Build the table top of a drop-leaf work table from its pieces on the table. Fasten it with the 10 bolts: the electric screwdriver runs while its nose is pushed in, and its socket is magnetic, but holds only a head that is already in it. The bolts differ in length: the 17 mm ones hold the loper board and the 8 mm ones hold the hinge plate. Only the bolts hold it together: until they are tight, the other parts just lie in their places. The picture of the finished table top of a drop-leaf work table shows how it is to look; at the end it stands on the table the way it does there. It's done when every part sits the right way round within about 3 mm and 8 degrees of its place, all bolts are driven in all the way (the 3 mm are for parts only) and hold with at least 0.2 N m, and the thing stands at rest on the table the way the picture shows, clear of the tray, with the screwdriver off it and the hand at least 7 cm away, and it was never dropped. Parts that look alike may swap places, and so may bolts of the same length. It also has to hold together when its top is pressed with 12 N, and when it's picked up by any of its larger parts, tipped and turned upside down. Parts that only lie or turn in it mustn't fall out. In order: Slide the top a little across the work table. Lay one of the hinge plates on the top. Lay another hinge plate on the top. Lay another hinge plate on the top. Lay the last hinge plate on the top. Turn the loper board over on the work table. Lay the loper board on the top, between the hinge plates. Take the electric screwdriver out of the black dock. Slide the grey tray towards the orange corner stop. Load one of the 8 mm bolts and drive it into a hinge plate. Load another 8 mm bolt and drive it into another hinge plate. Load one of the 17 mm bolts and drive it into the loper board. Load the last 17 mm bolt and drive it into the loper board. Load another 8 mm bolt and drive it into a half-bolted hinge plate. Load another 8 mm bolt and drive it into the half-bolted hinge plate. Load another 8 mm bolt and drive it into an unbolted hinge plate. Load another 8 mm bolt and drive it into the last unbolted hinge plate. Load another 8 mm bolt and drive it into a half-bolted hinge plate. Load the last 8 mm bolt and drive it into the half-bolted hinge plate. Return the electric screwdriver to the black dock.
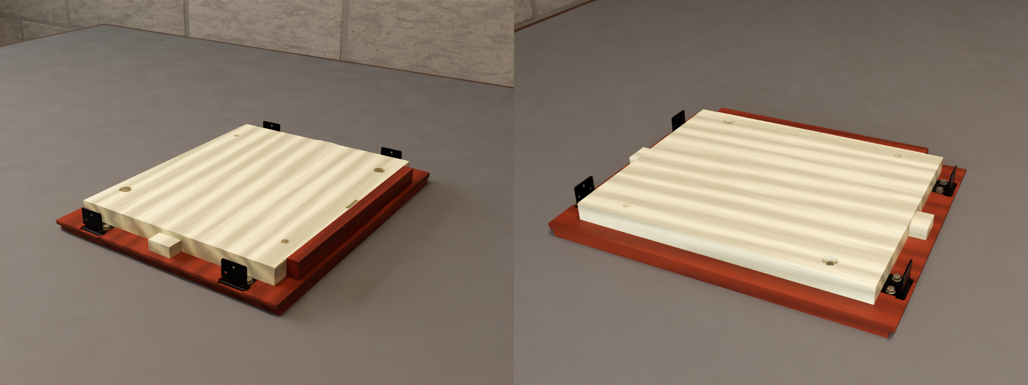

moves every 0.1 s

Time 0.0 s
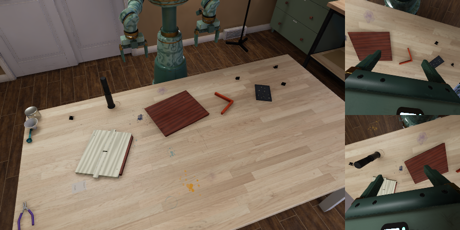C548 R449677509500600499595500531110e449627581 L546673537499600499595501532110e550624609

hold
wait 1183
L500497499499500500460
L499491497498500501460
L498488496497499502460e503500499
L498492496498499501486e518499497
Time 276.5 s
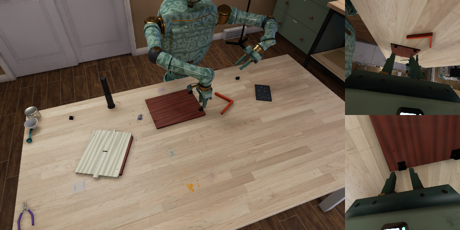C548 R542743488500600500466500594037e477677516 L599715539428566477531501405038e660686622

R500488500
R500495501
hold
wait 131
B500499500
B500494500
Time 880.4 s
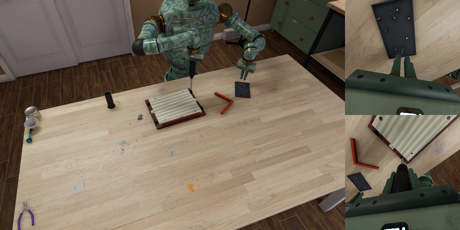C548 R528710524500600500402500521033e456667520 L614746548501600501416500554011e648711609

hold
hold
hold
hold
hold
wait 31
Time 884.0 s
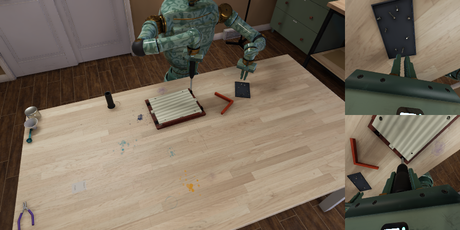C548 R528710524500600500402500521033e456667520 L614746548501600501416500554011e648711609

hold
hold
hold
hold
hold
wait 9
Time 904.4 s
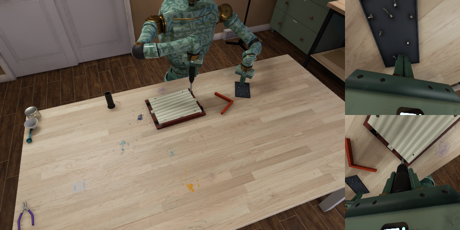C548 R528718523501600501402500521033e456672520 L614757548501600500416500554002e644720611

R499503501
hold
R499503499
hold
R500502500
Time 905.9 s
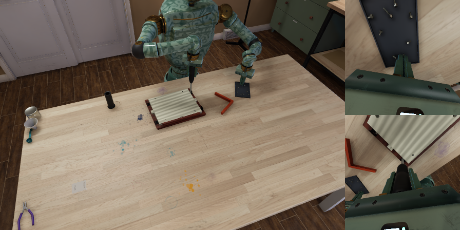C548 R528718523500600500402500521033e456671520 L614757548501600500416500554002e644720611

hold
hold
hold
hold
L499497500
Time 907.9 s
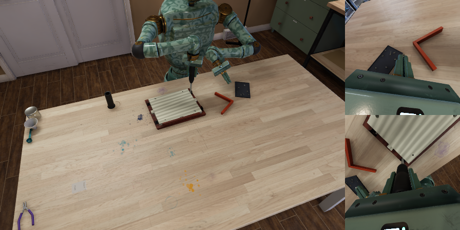C548 R528718523500600500402500521033e456671520 L587738528550554432414540469002e632709583

L475488486469502506500e488502492
L475489486469504508500
L476490486471507510500
L478491488474508511500
L483493491481507509500
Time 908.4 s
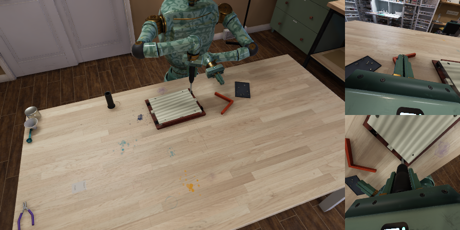C548 R528718523500600501402500521033e456671520 L574732521537518409407507464002e626708579

L489495494487505506500
L494497497493503503500
hold
hold
L500500500
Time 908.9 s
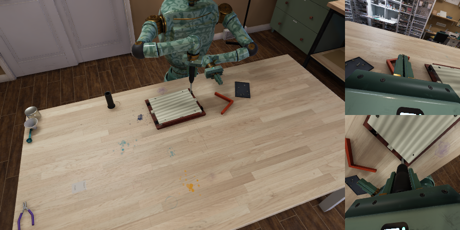C548 R528718523500600501402500521033e456671520 L572731520533511406406500467002e625708578

hold
hold
hold
hold
R500504500
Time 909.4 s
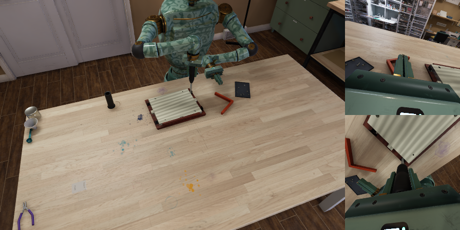C548 R528718523501600500402500521033e456671520 L572731520533511406406500467002e625708577

hold
hold
R499503500
hold
hold
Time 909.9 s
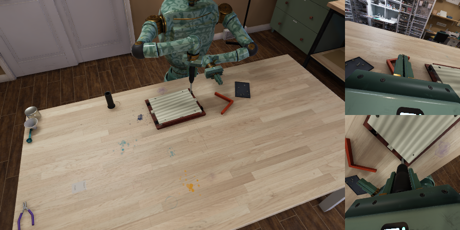C548 R528718523501600500402501521033e456671520 L572731520533512406406500467002e625708577

hold
hold
R500503500
hold
hold
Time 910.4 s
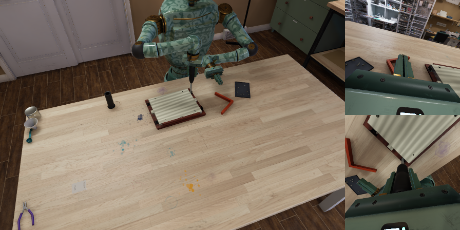C548 R528718523501600500402501521033e456671520 L572731520533512406406500467002e625708577

hold
hold
hold
hold
hold
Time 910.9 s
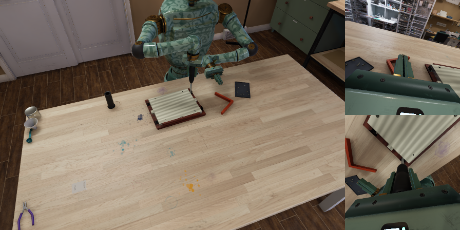C548 R528718523500600500402500521033e456671520 L572731520533512406406500467002e625708577

hold
hold
hold
hold
hold
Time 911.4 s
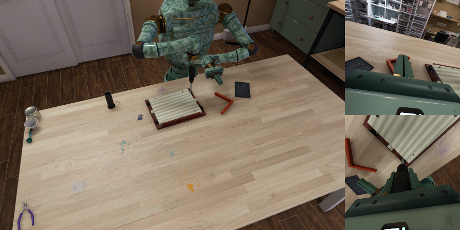C548 R528718524501600500402500521033e456671520 L572731520533512406406500467002e625708577

hold
hold
hold
hold
hold
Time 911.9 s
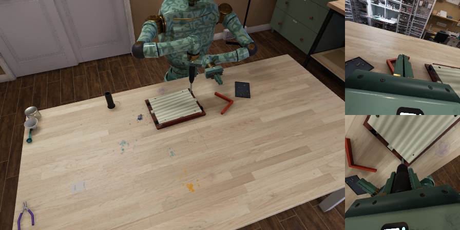C548 R528718523501600500402501521033e456671520 L572731520533512406406500467002e625708577

hold
hold
hold
hold
hold
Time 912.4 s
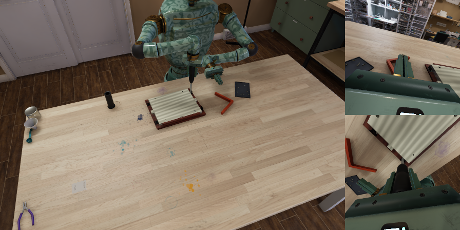C548 R528718523500600500402500521033e456671520 L572731520533512406406500467002e625708577

hold
hold
hold
hold
hold
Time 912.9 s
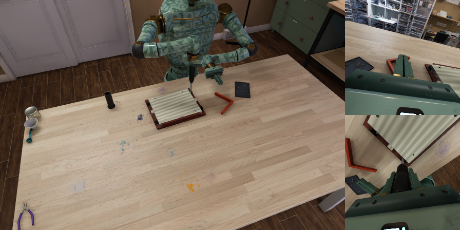C548 R528718523501600500402501521033e456671520 L572731520533512406406500467002e625708577

hold
hold
hold
hold
hold
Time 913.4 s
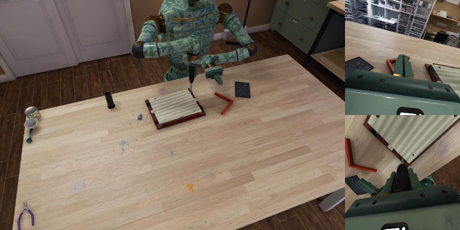C548 R528718523500600500402500521033e456671520 L572731520533512406406500467002e625708577

hold
hold
hold
hold
hold
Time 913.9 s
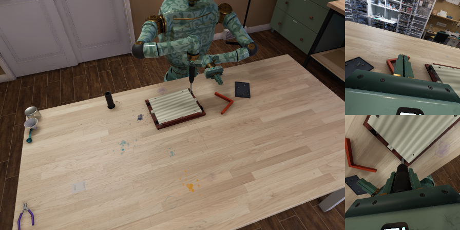C548 R528718524500600500402500521033e456671520 L572731520533512406406500467002e625708577

hold
R499500499
R499498499
R500498499
R500498500
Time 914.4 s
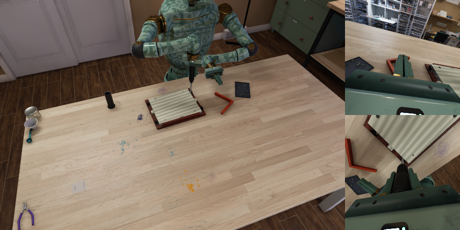C548 R528718523500600501402500521033e456671520 L572731519533512406406500467002e625708577

hold
R500498500
hold
R501499501
R500499502
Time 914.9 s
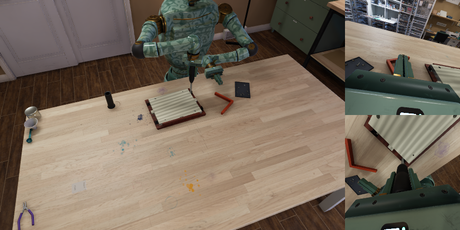C548 R528718523500600500402500521033e456671520 L572731519533512406406500467002e625708577

hold
hold
R499499501
R499499500
hold
R499499499
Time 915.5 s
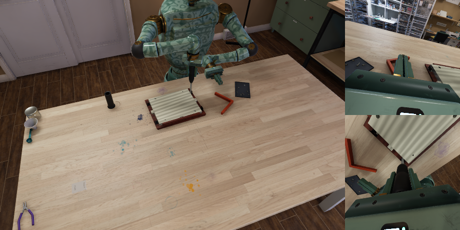C548 R528718523501600501402500521033e455671520 L572731519533512406406500467002e625708577

hold
R500499500
R501500501
hold
hold
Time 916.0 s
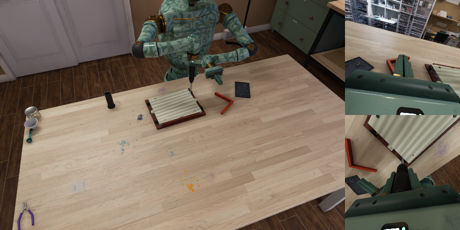C548 R528718523500600501402500521033e456671520 L572731520533512406406500467002e625708578

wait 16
R500501500
R500502500
R500503500
hold
hold
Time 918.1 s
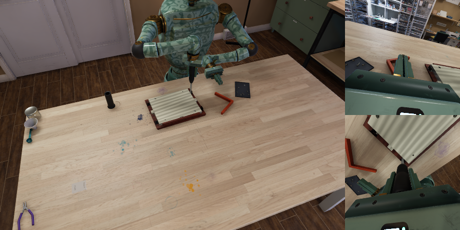C548 R528718523500600501402500521033e456671520 L572731520533512406406500467002e625708578

R500502500
R500503501
R499503501
R499502500
hold
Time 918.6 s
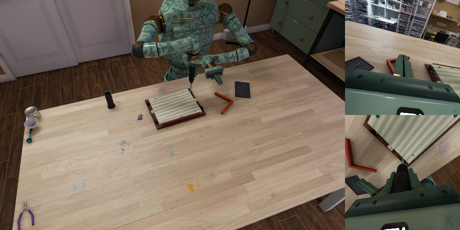C548 R528718523501600500402500521033e455671520 L572731520533512406406500467002e625708577

R500503500
hold
hold
hold
hold
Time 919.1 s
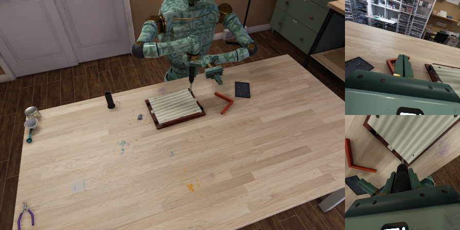C548 R528718523500600500402500521033e456671520 L572731520533512406406500467002e625708577

hold
hold
hold
R500503500
hold
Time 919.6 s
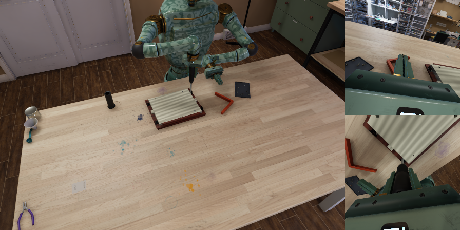C548 R528719523500600500402500521033e456671520 L572731520533512406406500467002e625708577

hold
hold
hold
R500503500
hold
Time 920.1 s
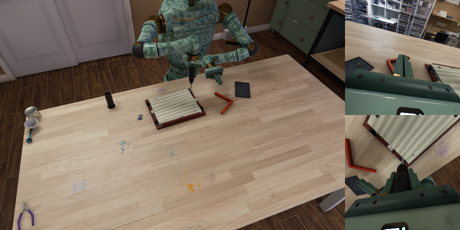C548 R528719523500600501402500521033e456671520 L572731520533512406406500467002e625708577

hold
hold
hold
R500503500
hold
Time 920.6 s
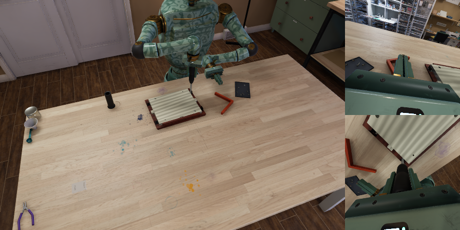C548 R528719523500600501402500521033e456671520 L572731520533512406406500467002e625708577

hold
hold
R500503500
hold
hold
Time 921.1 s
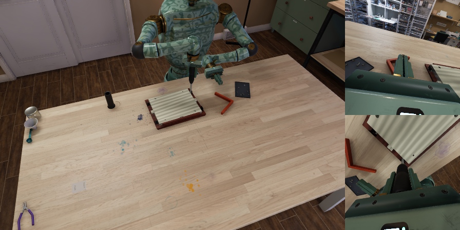C548 R528719523500600500402500521033e456672520 L572731520533512406406500467002e625708577

hold
hold
hold
hold
hold
hold
hold
R500503500
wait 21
R500502500
R500500500
R499495500
R499490500
R500483500
R500475501
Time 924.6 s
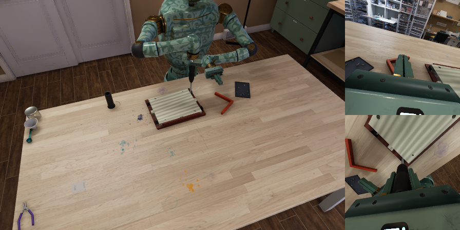C548 R528715523500600501402500521033e456669520 L572731519533512406406500467002e625708577

R500477501
R500484501
R500490500
hold
R500498501
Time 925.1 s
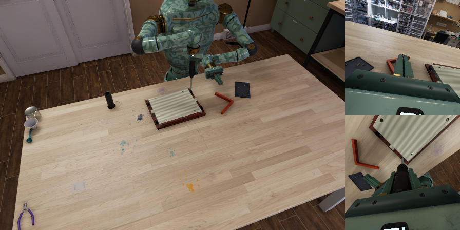C548 R528708523500600500402500521033e456665521 L572731519533512406406500467002e625708577

hold
hold
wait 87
R502497501
R505493501500499500500
R511487500500497500500
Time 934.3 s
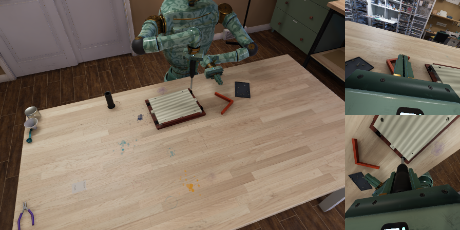C548 R529707523500600500402500520033e457664520 L572731519533512406406500467002e625708577

R520479499500495500500
R527472499499493500500
R532468499499492499500
R533466499500492499500
R533465499500491499500
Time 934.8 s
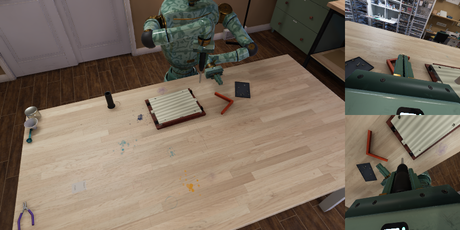C548 R543693522500600501400500508033e472653522 L572731519533512406406500467002e625708578

R532467498499492500500
R534470498499492500500
R536477498499492499500
R539486498500492499500
R538495498500493499500
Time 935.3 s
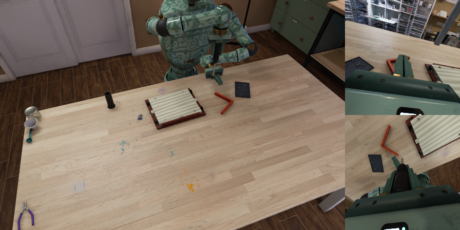C548 R562680521500600501400500492033e492643529 L572731519533512406406500467002e625708578

R534503499499494499500
R525507499499496499500
R513507499499498500500
R505505499
R501502500
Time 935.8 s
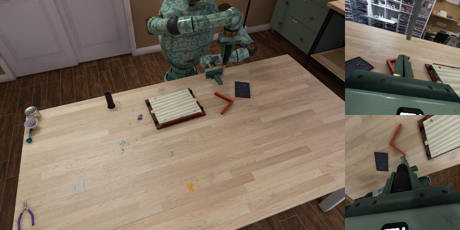C548 R574683520500600500401500486033e503644533 L572731519533512406406500467002e625708577

hold
hold
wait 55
R499499501
R499503501
R499507501
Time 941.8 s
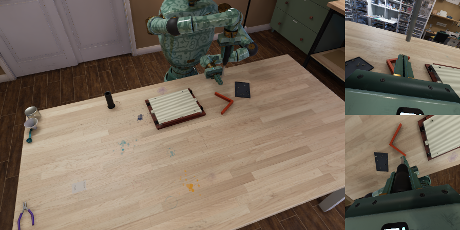C548 R573684520500600500401500486033e503645533 L572731520533512406406500467002e625708577

R500511501
R500514502
R500513502
R499509502
R499505501
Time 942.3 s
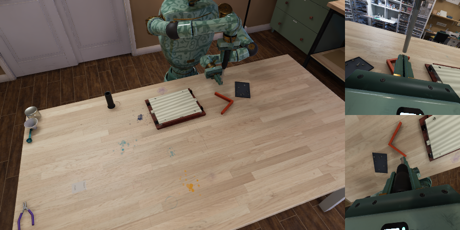C548 R573691521500600500401500486033e502649530 L572731519533512406406500467002e625708577

R500502501
R500501501
R500501501
hold
R500499500
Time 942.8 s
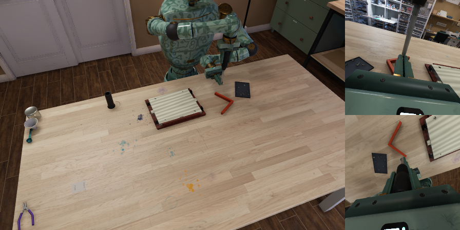C548 R573692521500600500401500486033e502650530 L572731519533512406406500467002e625708577

R500499501
R500498502500499499500
R499498502500494499500
R498498501501493500500
R499498501501505500500
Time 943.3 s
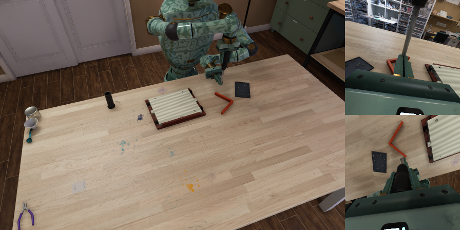C548 R573693521501600500402501480033e502650530 L572731520533511406406500467002e625708578

R500499501501514500500
R500499501500506500500
R500499501500496500500
R500498501
R500497501501498500500
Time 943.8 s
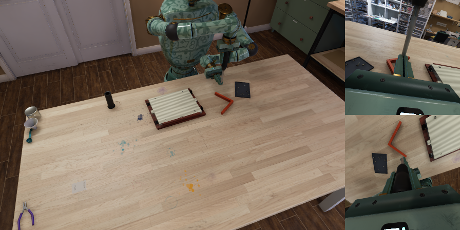C548 R573693521501600500401500486033e502650530 L572731520533512406406500467002e625708578

hold
hold
hold
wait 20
L500500500500500500514
L500500500500500500509
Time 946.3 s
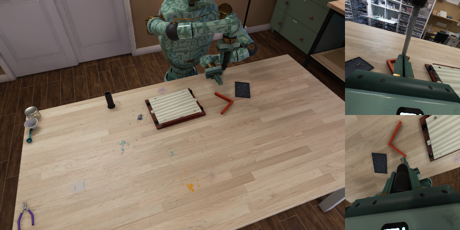C548 R573693521500600500401500486033e502650530 L572731520533511406406500467015e625708578

hold
L499499501
hold
hold
hold
hold
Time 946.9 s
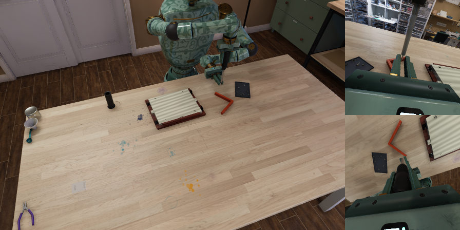C548 R573692521501600501401501486033e502650530 L572731519533511406406500467011e625708578

hold
hold
hold
hold
hold
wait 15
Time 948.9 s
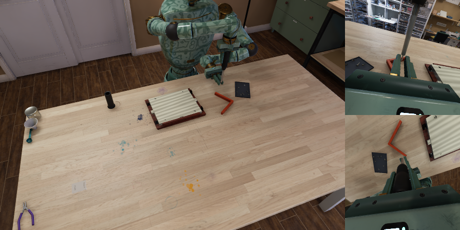C548 R573692521501600501401501486033e502650530 L572731519533511406406500467011e625708578

hold
hold
hold
hold
hold
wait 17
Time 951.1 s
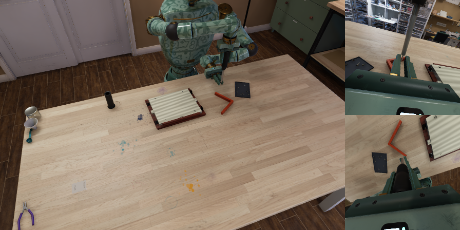C548 R573692521501600501401501486033e502650530 L572731519533511406406500467011e625708578

hold
hold
hold
hold
hold
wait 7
